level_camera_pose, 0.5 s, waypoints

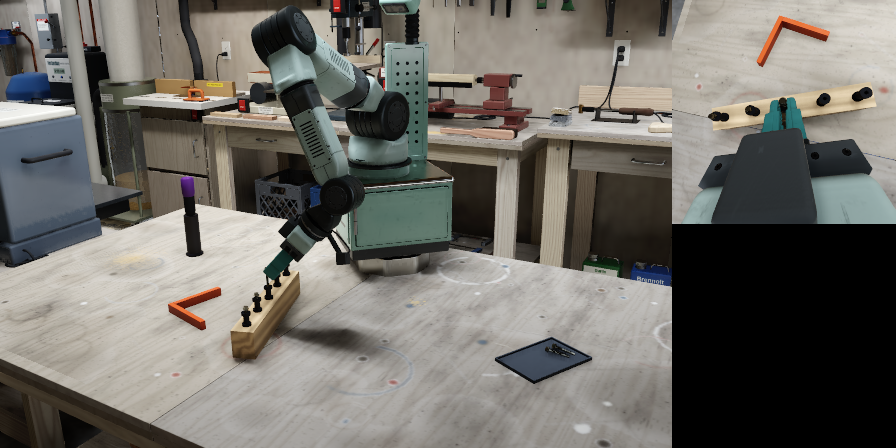R -145 506 1270, -66 74 16, 22 -1 97, 11. Camera 627, -1 31 95, 100 3 0
R464627567434574516522499597011

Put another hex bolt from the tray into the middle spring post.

R464628568434574516522499597000
